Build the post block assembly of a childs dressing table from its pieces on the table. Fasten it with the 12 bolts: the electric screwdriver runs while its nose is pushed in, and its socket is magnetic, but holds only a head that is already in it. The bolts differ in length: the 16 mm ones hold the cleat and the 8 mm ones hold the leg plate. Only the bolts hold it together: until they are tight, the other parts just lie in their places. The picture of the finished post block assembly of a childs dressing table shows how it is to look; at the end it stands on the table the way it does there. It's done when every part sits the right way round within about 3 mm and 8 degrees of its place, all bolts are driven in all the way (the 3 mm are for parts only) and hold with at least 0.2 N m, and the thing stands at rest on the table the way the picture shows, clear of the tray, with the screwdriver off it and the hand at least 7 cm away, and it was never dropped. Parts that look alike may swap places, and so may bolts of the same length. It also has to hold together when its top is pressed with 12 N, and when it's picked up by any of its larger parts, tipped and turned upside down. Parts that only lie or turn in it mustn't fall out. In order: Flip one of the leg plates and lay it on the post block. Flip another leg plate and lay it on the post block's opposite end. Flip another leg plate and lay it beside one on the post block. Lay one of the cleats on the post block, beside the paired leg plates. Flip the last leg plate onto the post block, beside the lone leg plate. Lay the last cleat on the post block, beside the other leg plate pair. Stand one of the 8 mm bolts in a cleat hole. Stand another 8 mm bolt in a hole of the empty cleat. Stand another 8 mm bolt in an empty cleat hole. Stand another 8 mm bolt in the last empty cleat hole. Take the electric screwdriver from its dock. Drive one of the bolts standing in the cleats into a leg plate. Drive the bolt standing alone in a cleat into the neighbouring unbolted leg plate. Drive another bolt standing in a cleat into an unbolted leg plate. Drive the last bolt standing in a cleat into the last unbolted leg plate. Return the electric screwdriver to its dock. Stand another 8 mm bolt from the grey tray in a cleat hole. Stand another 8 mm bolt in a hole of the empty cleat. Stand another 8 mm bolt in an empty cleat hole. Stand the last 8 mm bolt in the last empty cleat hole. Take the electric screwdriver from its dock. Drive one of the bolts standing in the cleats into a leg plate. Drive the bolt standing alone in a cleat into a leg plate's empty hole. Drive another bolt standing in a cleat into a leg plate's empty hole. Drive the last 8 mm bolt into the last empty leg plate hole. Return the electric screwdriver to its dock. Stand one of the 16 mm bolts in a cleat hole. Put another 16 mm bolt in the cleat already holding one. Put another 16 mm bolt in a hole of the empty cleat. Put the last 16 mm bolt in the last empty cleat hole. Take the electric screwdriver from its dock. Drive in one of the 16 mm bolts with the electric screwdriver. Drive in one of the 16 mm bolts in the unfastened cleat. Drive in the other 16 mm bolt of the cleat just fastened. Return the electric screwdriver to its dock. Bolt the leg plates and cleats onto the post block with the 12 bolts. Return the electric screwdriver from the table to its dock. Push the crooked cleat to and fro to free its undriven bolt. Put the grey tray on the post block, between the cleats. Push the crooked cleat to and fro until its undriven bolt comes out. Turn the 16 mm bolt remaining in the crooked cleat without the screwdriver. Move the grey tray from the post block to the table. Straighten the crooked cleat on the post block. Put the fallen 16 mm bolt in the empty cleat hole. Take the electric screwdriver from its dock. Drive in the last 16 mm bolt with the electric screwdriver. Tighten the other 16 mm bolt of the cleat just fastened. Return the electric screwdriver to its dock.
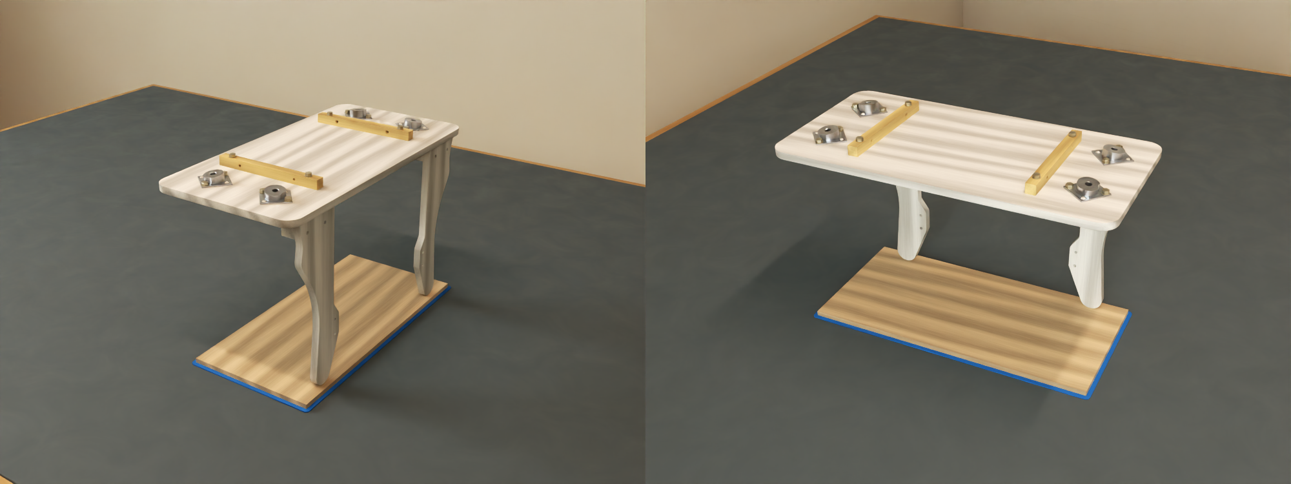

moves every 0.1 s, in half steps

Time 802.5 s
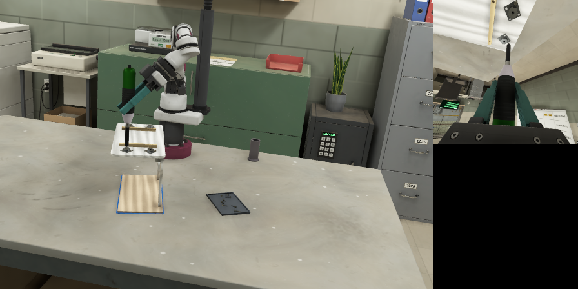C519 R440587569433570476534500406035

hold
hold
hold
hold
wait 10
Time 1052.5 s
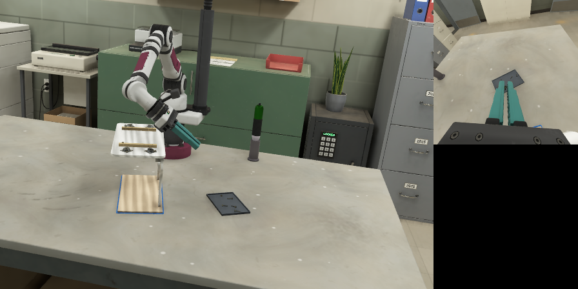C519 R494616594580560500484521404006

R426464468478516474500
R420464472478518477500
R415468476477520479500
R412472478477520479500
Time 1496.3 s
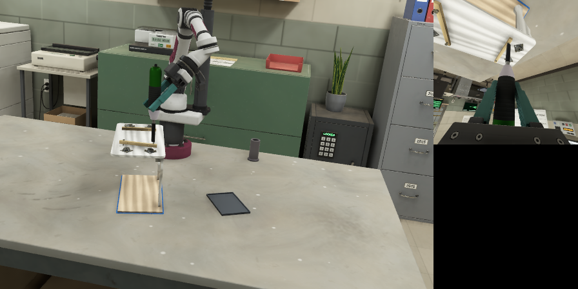C519 R457588583439571465550500413035

R499504498
hold
hold
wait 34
R500500500
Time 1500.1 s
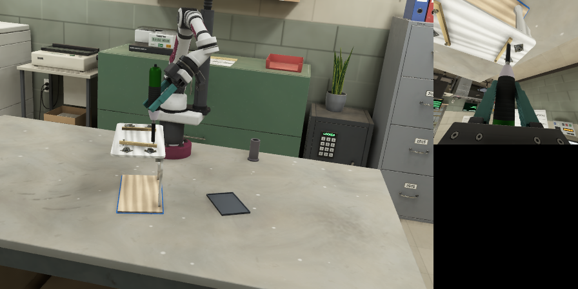C519 R457588583439571465550500413035

R500498500
R499492498
R499490498
R500488500
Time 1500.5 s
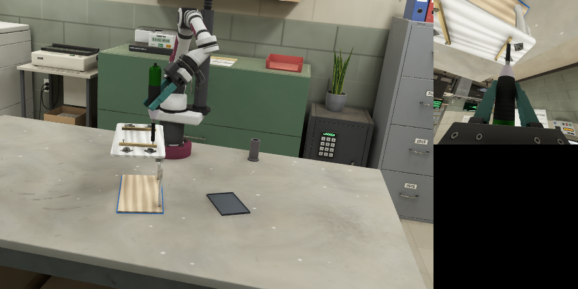C519 R457587583439571465550500413035

R501488502
hold
hold
hold
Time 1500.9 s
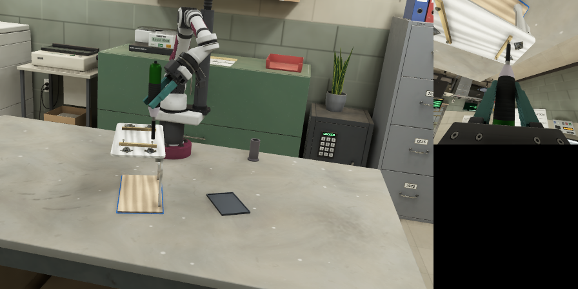C519 R457585583439571465550500413035

hold
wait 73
R499500498
R497502500
R497502500
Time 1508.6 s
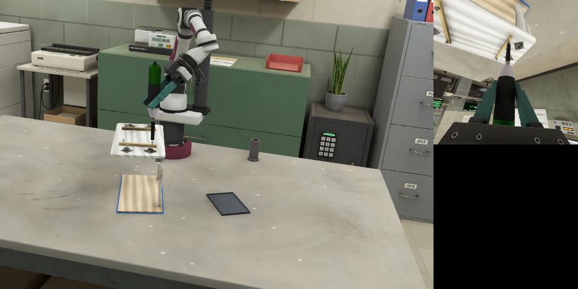C519 R456586583439571465550500413035

R498502501
R500504500
R500504500
R500504500
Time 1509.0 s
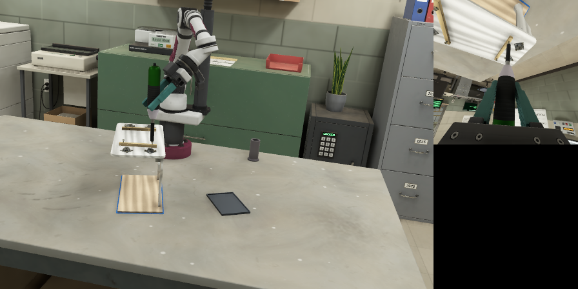C519 R456587583439571465550500413035

R501504502
hold
R503504500
R503504500
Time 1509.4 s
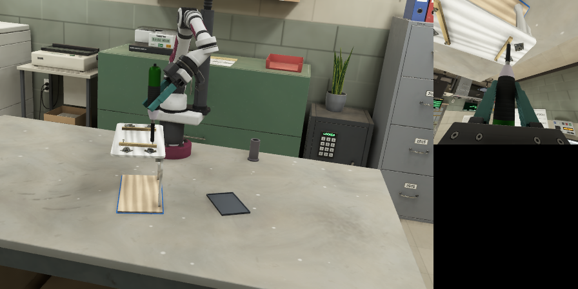C519 R456587583438571465550500413035

R504502502
hold
hold
hold
R500500500
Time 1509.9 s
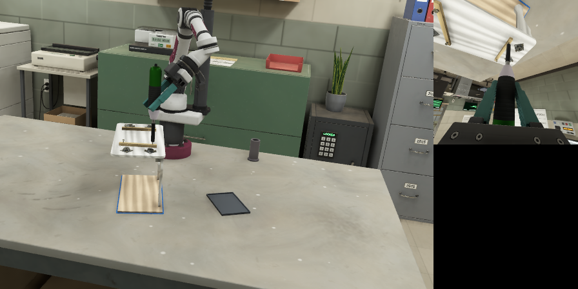C519 R457587583438570465550500413035

hold
hold
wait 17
R500502500
R500504500
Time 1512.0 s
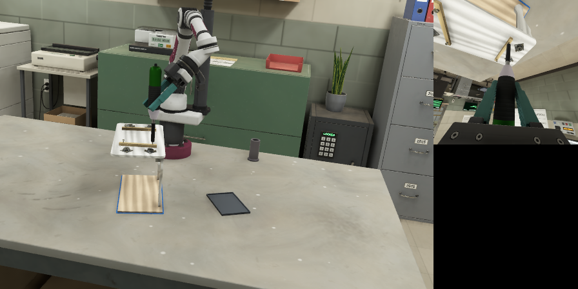C519 R457587583438570465550500413035

hold
R500504500
hold
R500504500
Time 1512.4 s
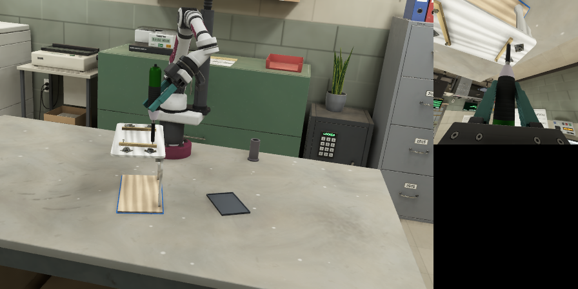C519 R457588583438570465550500413035

hold
hold
hold
hold
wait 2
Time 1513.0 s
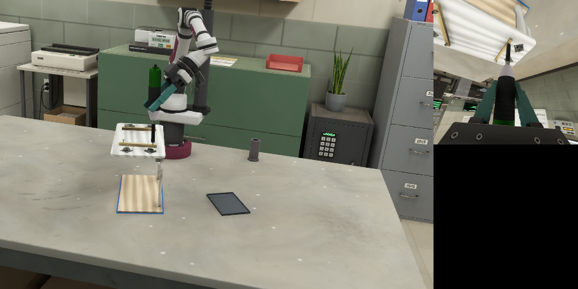C519 R457588583439571465550500413035

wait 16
R500502500
hold
R500504500
R499504498
R499504498
R499504498
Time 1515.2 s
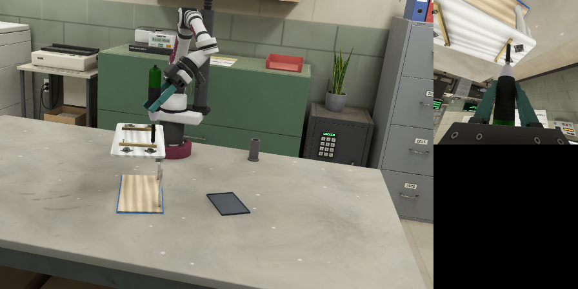C519 R457588583439571465550500413035

hold
R500504500
hold
hold
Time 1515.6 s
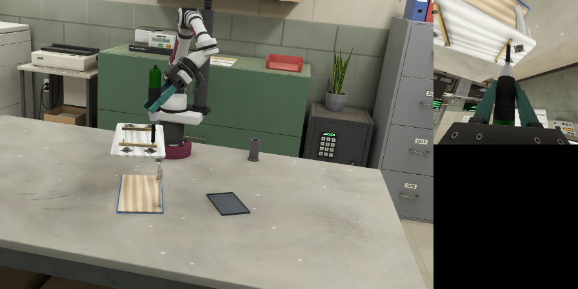C519 R457589583439571465550500413035

hold
hold
hold
hold
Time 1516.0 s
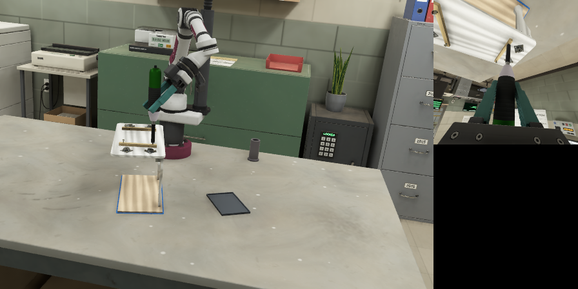C519 R457589583439571465550500413035

hold
hold
hold
hold
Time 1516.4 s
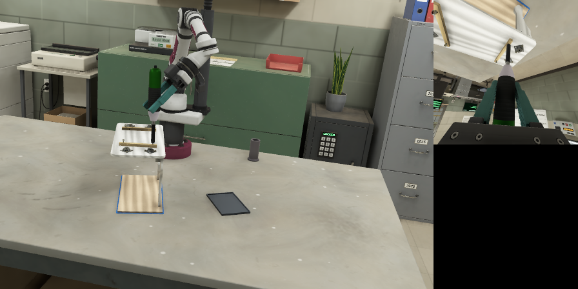C519 R457589583439571465550500413035

hold
hold
hold
hold
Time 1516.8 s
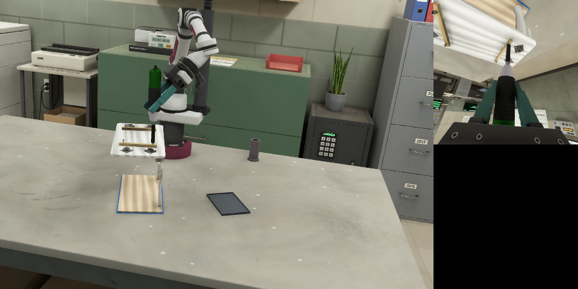C519 R457589583439571465550500413035

hold
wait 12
R499504498
hold
R500504500
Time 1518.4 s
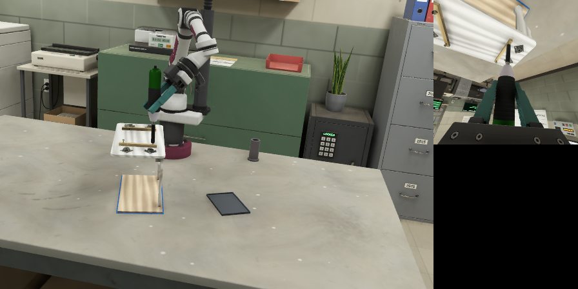C519 R457589583439571465550500413035

R500504500
hold
R500504500
hold
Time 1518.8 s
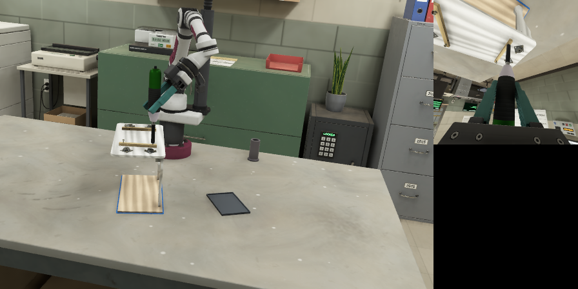C519 R457589583439571465550500413035

R500506500
hold
hold
hold
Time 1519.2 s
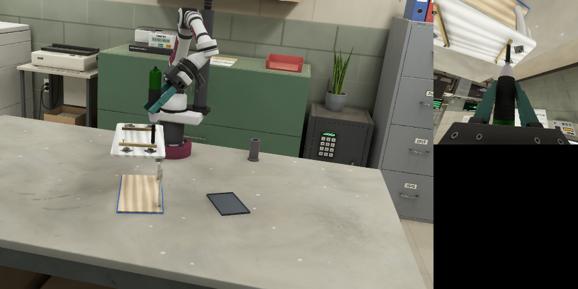C519 R457589583438570465550500413035

hold
hold
hold
hold
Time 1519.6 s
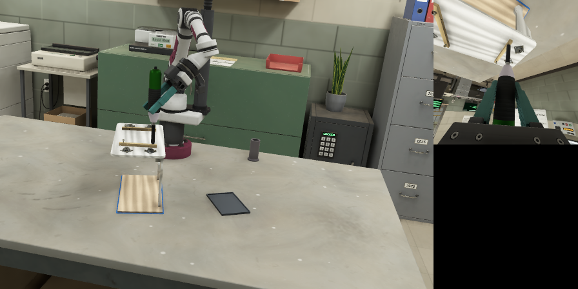C519 R457589583438571465550500413035

R500504500
hold
hold
hold
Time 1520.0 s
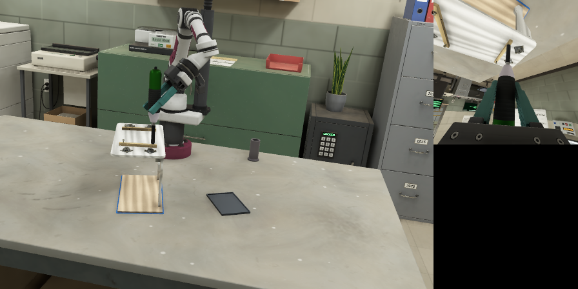C519 R457590583438570465550500413035

R500504497
hold
R499506498
hold
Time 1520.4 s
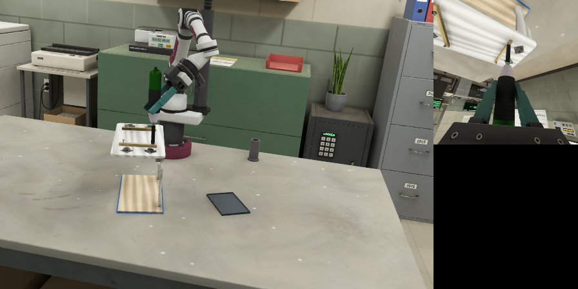C519 R457590583438571465550500413035

hold
hold
hold
hold
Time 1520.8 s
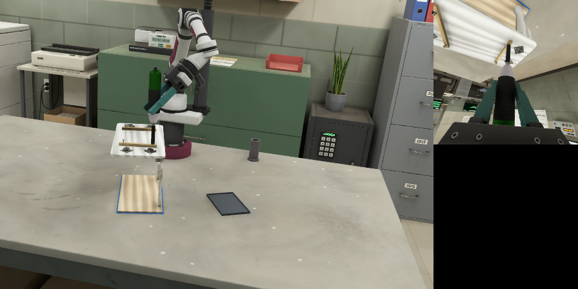C519 R457590583439571465550500413035

hold
hold
hold
hold
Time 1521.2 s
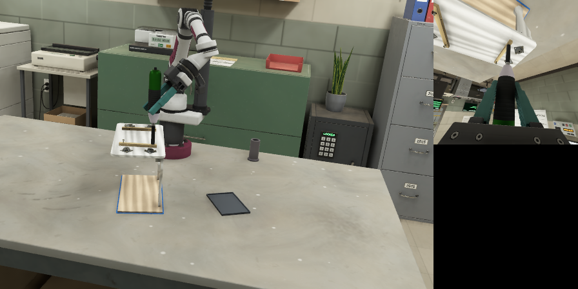C519 R457590583438571465550500413035

R500504500
hold
hold
R500504500
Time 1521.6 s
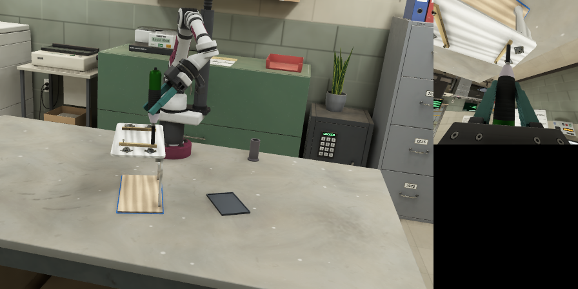C519 R457590583438571465550500413035

R499506498
hold
hold
hold
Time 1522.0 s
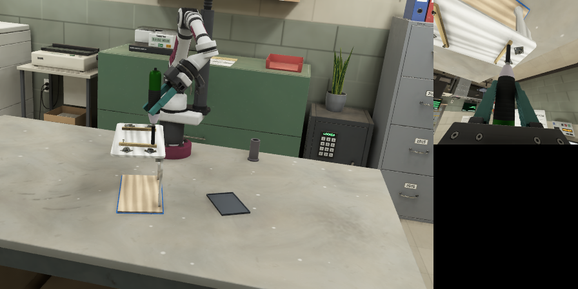C519 R457590583439571465550500414035

hold
hold
hold
hold
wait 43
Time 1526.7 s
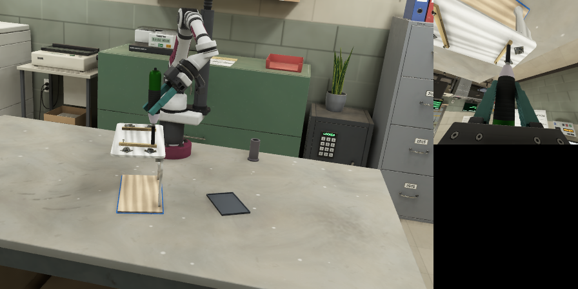C519 R457590583439571465550500413035

hold
hold
hold
hold
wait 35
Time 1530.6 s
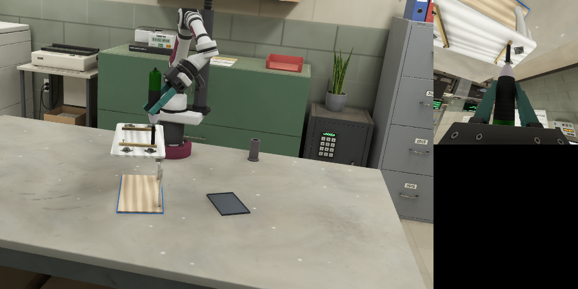C519 R457590583439571465550500413035

hold
hold
hold
hold
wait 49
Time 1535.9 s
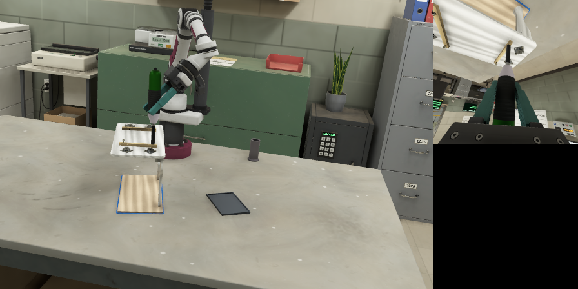C519 R457590583439571465550500413035

hold
hold
hold
hold
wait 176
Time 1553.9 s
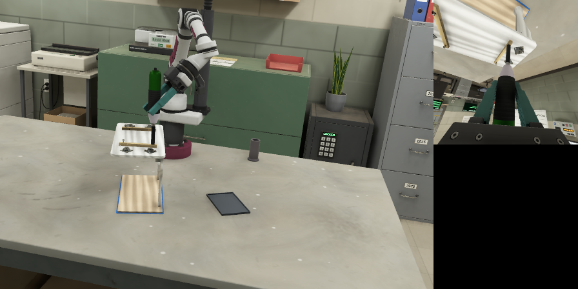C519 R457590583439571465550500413035

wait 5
R500502500
R500498500
R500494500
R502490499
R502484499
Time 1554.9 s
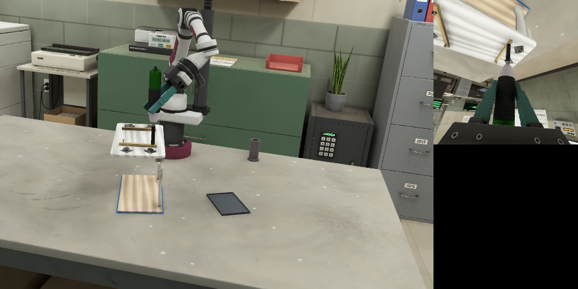C519 R457589583438571465549500413035

R500474500
R498468501
R491468512
R480474527
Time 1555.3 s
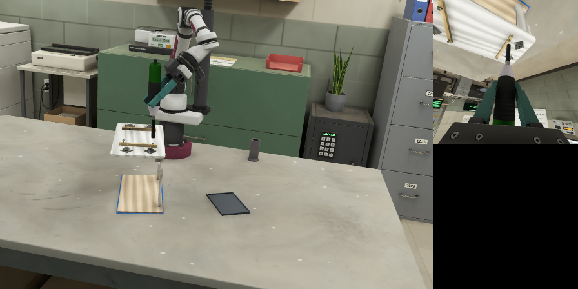C519 R456584584439571465550500413035

R465484546
R453494565
R446500575
R447500579
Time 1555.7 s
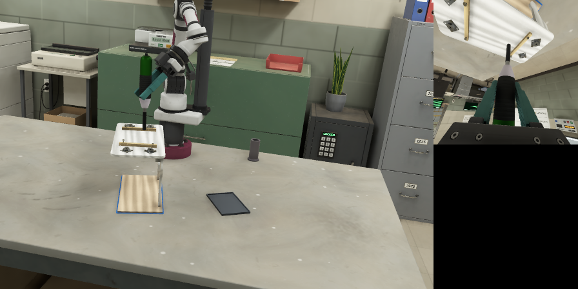C519 R447582596439570464550499414035

R445500581
R444500579
R447500577
R452502570
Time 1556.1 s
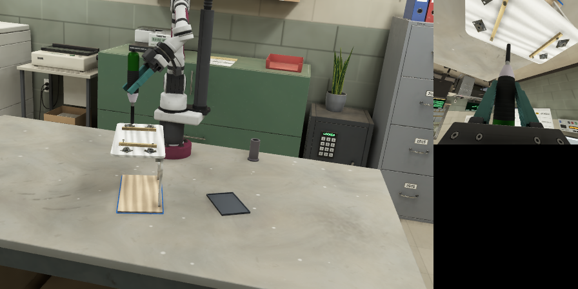C519 R435583612439571464550499414035

R463506557
R476510535
R488512517
R496508505
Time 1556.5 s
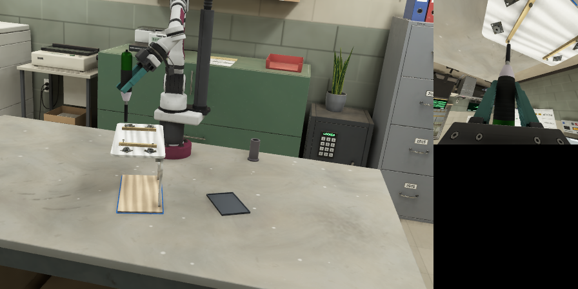C519 R430585620439571465550500413035

R501504502
hold
R500500500
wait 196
R500500500
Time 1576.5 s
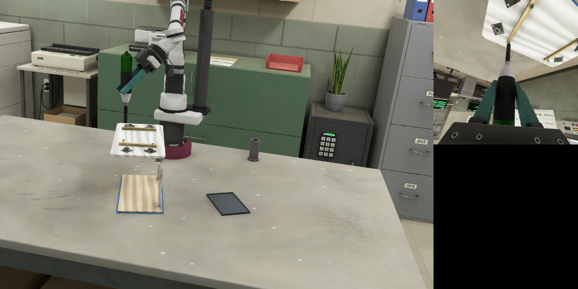C519 R430586620439571465550500413035

R500502500
R500504500
R502504499
R502504499
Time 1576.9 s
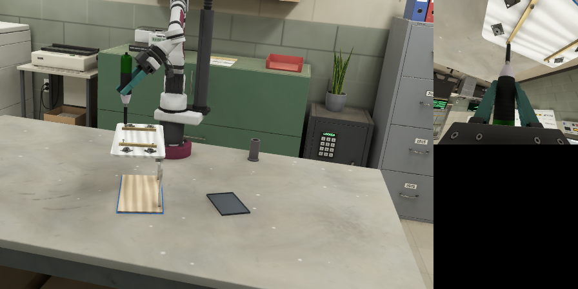C519 R430587620439571465550500413035

R502504499
hold
R501504502
hold
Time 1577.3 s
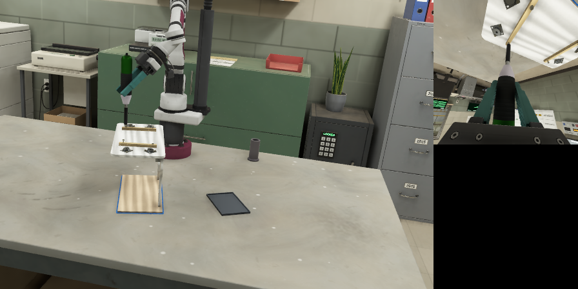C519 R430588620439571465550501413035

hold
hold
hold
hold
hold
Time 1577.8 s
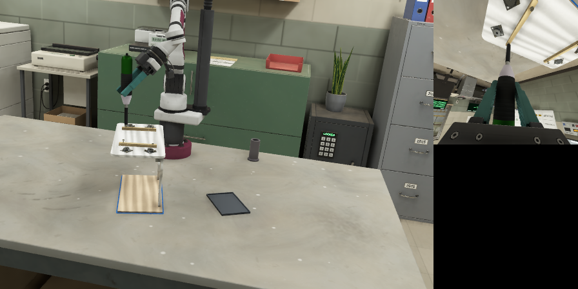C519 R430588620439571465550501413035

hold
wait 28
R500502500
hold
R499504498
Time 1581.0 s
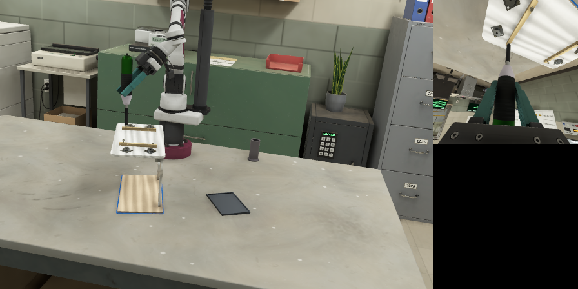C519 R430588620439571465550501413035

hold
R499504498
hold
R498504501
